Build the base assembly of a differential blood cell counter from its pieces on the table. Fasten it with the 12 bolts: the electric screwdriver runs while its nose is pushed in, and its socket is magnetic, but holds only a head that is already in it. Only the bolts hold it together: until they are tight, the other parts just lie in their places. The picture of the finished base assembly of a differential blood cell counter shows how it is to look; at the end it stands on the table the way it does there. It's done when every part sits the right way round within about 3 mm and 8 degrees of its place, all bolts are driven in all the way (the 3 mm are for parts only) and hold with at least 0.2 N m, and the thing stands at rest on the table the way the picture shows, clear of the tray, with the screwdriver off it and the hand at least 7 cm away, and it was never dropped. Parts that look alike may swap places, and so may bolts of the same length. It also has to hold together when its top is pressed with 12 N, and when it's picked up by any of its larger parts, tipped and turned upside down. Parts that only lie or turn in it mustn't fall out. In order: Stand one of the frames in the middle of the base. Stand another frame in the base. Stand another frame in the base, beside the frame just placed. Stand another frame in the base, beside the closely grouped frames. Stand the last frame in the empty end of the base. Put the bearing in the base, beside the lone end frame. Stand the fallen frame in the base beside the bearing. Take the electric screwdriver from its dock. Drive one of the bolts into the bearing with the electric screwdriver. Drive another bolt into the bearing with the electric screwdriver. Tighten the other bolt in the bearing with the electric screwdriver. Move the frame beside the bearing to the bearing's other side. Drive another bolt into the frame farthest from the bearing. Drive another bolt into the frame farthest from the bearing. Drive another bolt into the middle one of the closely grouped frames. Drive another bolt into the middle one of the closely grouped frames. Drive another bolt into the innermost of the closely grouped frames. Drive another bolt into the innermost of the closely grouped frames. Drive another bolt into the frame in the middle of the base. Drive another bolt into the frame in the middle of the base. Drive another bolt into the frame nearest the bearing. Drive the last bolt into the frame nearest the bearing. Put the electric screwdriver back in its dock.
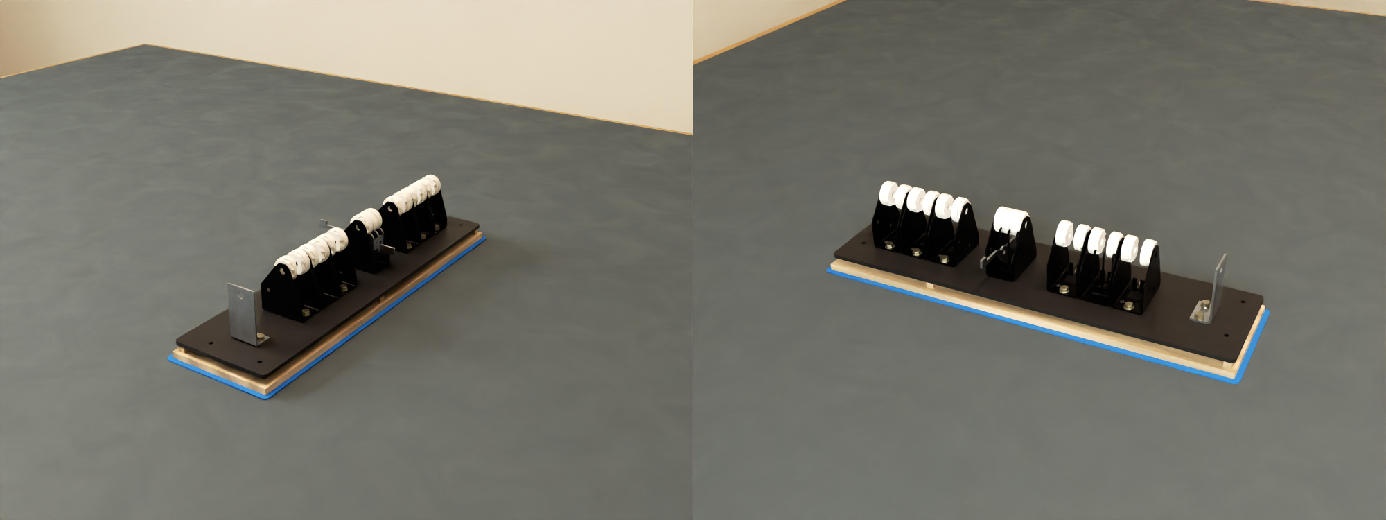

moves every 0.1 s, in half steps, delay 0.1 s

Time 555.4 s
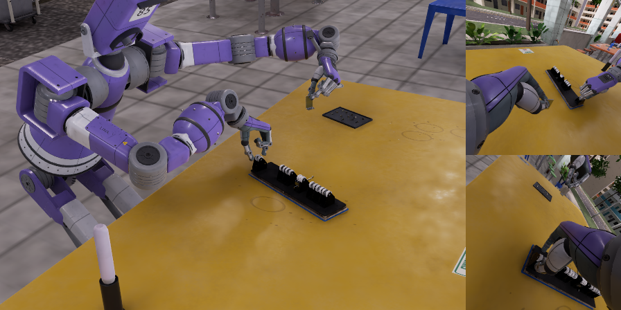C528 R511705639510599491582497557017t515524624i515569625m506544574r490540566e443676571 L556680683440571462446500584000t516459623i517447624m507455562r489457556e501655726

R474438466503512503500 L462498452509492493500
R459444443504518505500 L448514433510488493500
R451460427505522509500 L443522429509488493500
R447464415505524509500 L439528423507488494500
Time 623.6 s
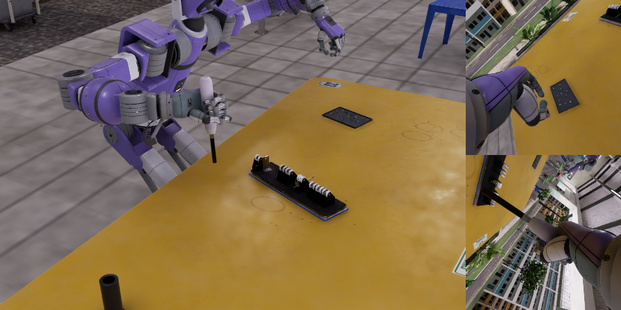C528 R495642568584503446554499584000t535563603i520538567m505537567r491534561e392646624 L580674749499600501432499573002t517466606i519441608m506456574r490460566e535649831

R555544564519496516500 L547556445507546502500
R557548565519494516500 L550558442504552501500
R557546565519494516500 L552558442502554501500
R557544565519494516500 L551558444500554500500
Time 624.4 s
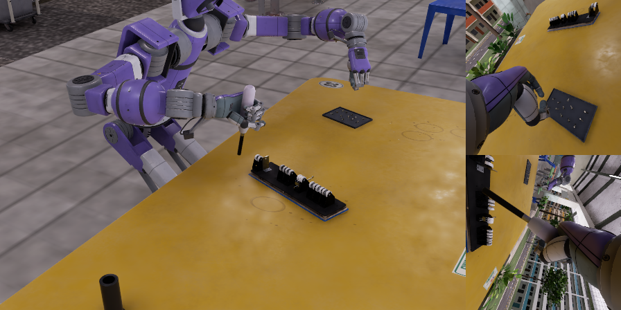C528 R521664596584535458549487586000t535563602i520538567m506537567r491534561e401651619 L601700725499600504503496600002t517466606i519441608m506456574r490460566e555665799

R559548569519496517500 L535544463491536498500
R560548566521496517500m499509491e553510483 L523534477496522499500e511504451
R559546564521496515500 L510518491499510498500
R559546564519494516500 L504506499499504498500
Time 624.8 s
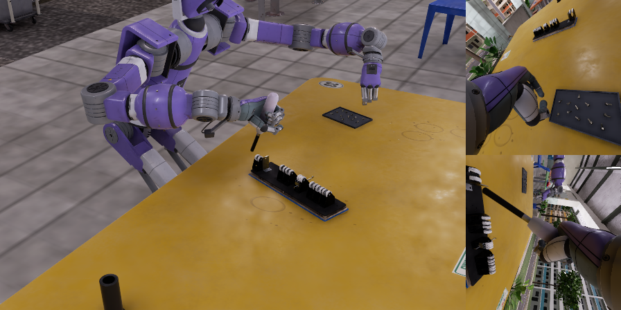C528 R532673608580548465548481585000t535563602i520538567m506537567r491534561e412654615 L606707719499600500521500598002t517466606i519441608m506456574r490460566e558667787

R558546567519494516500
R560546566519494516500
R559548564519496517500
R559548563519496517500
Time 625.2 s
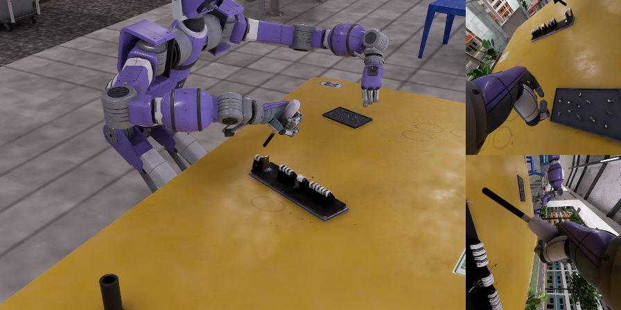C528 R545684622576560475547475584000t535563602i520538567m505537567r491534561e427657614 L607707719500600500522500598002t517466606i519441608m506456574r490460566e558667787

R557546565519496516500
R560548566519494516500
R560548566519494516500
R560548566519496516500
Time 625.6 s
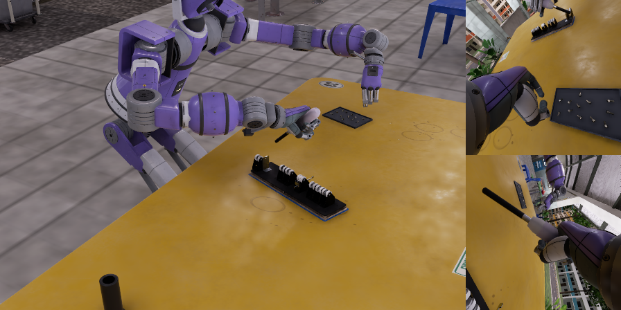C528 R559696638568572488547468582000t535563602i520538567m505537567r491534561e443660615 L607707719500600500522500598002t517466606i519441608m506456574r490460566e558667787

R558548567519496516500
R560548566519496516500
R559550564519496516500
R559548564519494516500
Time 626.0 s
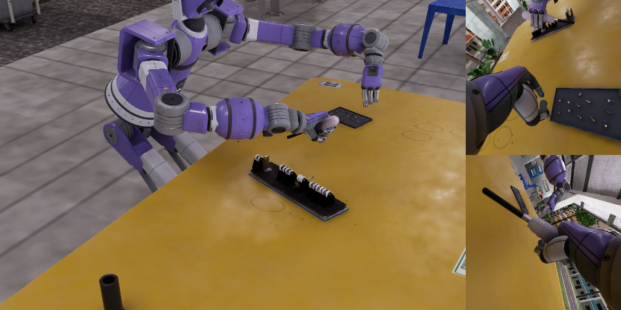C528 R571707652560580501549462579000t535563602i520538567m505537567r491534561e460666621 L607707719500600500522500598002t517466606i519441608m506456574r490460566e558667787

R554548562516496514500
R546546560516496512500
R522544550511498509500
R498532530
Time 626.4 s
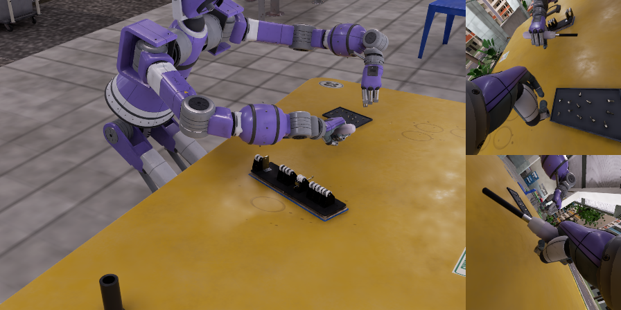C528 R580717664553584512550458576000t535564602i520538567m505537567r491534561e473673629 L607707719500600500522500598002t517466606i519441608m506456574r490460566e558667787

R489518513
R493506504
hold
hold
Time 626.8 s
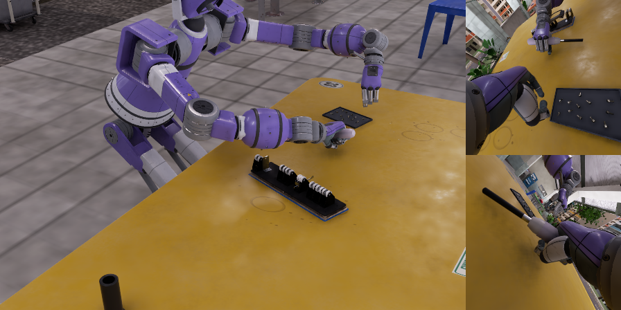C528 R579719666553584511550458576000t535564602i520538567m505537567r491534561e472674629 L607707719500600500522500598002t517466606i519441608m506456574r490460566e558667787

hold
Rr499509492
hold
hold
Ri502509490
hold
hold
Ri501509490
hold
hold
hold
hold
hold
hold
Ri500509490
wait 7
Rm501509490
Ri501509490
hold
Rm500509491
hold
hold
hold
hold
Rm499509491
hold
hold
hold
Ri502509490
hold
Rr499510493
Rm500509492
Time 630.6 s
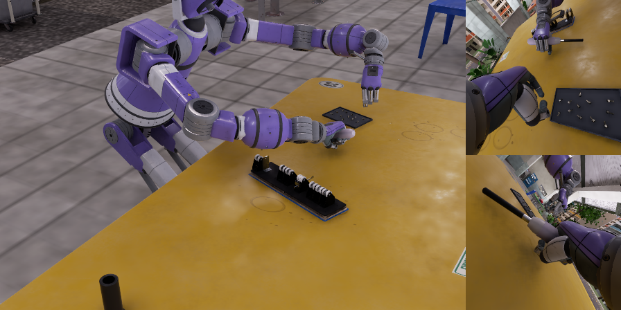C528 R579719666553584511550458576000t535564602i521538567m505537567r490534561e472674629 L607707719500600500522500598002t517466606i519441608m506456574r490460566e558667787

hold
L495502504500502500500
Ri501509489 L484508509500510500500
L473512516500518500500
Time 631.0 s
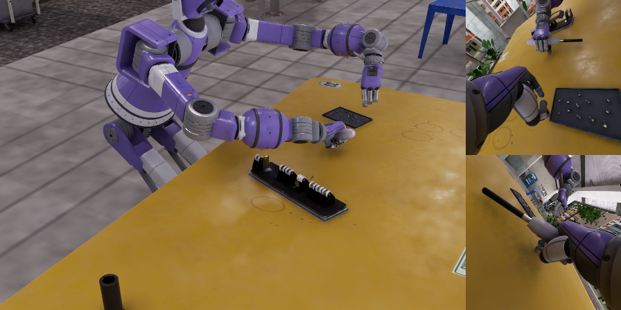C528 R579719666553584511550458576000t535564602i520538567m505537567r490534561e472674629 L604708720500600500526500596002t517466606i519441608m506456574r490460566e558668788

L465516522500522500500
Ri500509489 L461518525500524500500
Rr499509492 L461520525501526502500
R500498500498500501500 L461520525501526502500
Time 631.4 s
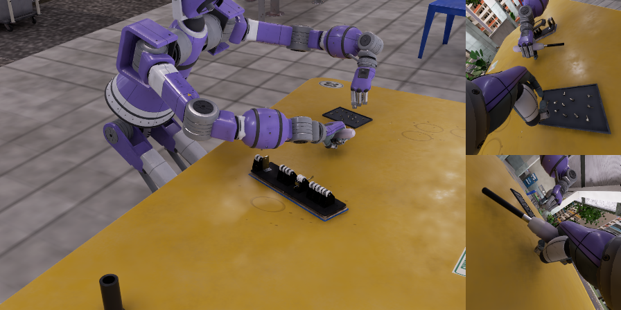C528 R579719666553584511550458576000t535564602i520538567m505537567r490534561e472674629 L597712725500600500543500590002t517466606i519441608m506456574r490460566e556670793

L459520526500526500500
L457520526500526500500
L457522526501526502500
Rr500509492 L463520523501522502500
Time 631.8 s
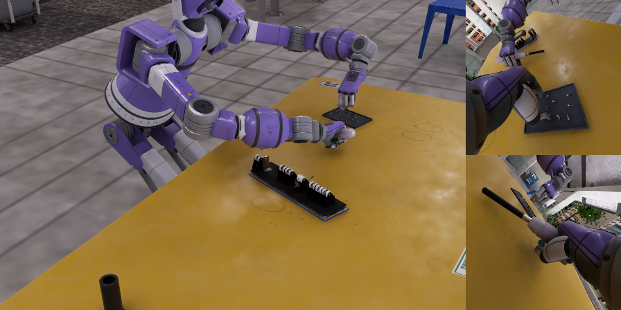C528 R579719666553584511550459576000t535564602i520538567m505537567r490534561e472673629 L588716731500600500558500581002t517466606i519441608m506456574r490460566e554672799

Rm500509491 L470518519500520500500
L477514515500514500500
Ri501509490
hold
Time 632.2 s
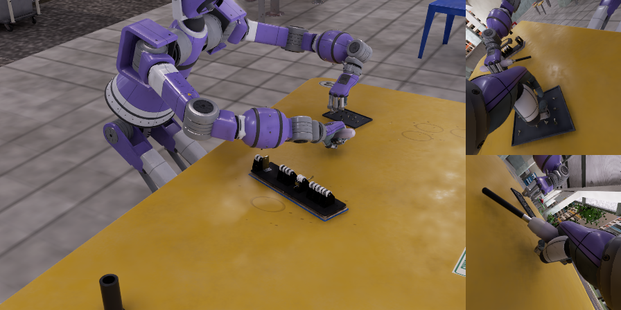C528 R579719666553584511550459576000t535564602i520538567m505537567r491534561e472673629 L584718733500600500565500576002t517466606i519441608m506456574r490460566e552673801

L500500500
hold
hold
Rr499509491
hold
hold
hold
Ri502509489
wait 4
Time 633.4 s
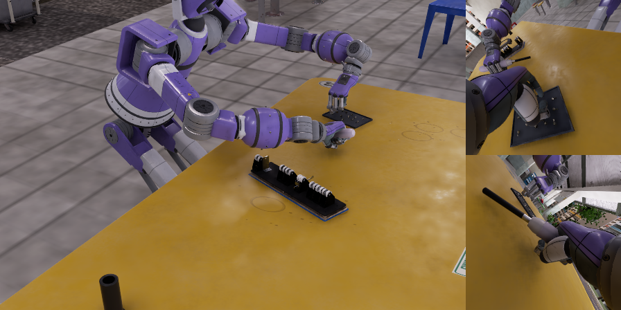C528 R579719666553584511550459576000t535564602i520538567m505537567r490534561e472673629 L584718733500600500564500576002t517466606i519441608m506456574r490460566e552673801

Ri501509490
hold
Rr498509492
hold
Ri500509490
hold
hold
hold
Rr500510493
hold
hold
hold
Rr499509492
hold
Ri501509490
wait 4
L498500501500502500500t500501500i499499500
L491506507500506500500e498494507
L483512515499510502500
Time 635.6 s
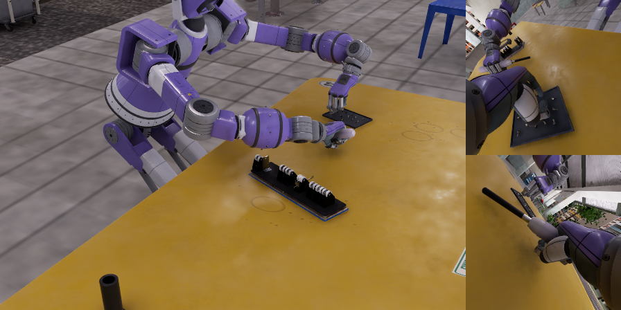C528 R579719666553584511550459576000t535564602i520538567m505537567r491534561e472673629 L584719733500600500566500575003t517466606i518440608m506456574r490460566e552673802

L482518517499510502500i500499500
L485520514498508501500
Ri502509490 L491512507500504500500
hold
